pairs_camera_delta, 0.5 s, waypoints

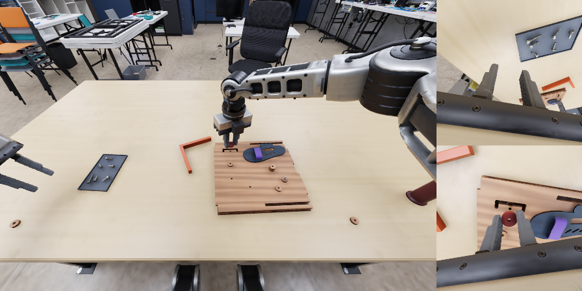R 45 -10 551, 0 68 73, 91 -30 28, 24. L -464 88 403, 47 60 65, 45 -79 41, 36. Base. Head 0 47. Camera 1224, 0 -68 -73

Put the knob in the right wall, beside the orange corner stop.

R: position x=-1 y=-1 z=-1 rotation rx=+0.1 ry=-0.1 rz=-0.1 grip=-8 | L: position x=-89 y=+90 z=-11 rotation rx=+0.1 ry=-20.2 rz=+19.2 | base forward=+0 left=+0 turn_left=+0.0
